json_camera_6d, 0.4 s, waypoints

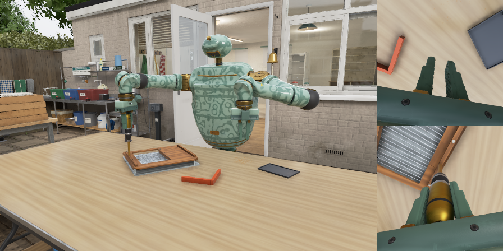R -289 1 1240, 1 98 19, -41 18 -89, 30. L 235 46 1110, 2 98 19, 100 0 -10, 18. Base. Camera 1182, -2 -98 -19
{"right": {"position": [-0.289, 0.001, 1.240], "rotation": [0.910, 0.066, -0.408, -0.413, 0.179, -0.893], "gripper": 0.030}, "left": {"position": [0.235, 0.046, 1.110], "rotation": [0.093, -0.191, 0.977, 0.995, -0.003, -0.096], "gripper": 0.018}, "base": [0.000, 0.000, 0.000]}

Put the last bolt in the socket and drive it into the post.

{"right": {"position": [-0.289, 0.007, 1.240], "rotation": [0.908, 0.067, -0.414, -0.419, 0.181, -0.890], "gripper": 0.018}, "left": {"position": [0.234, 0.046, 1.110], "rotation": [0.093, -0.190, 0.977, 0.995, -0.003, -0.096], "gripper": 0.018}, "base": [0.000, 0.000, 0.000]}
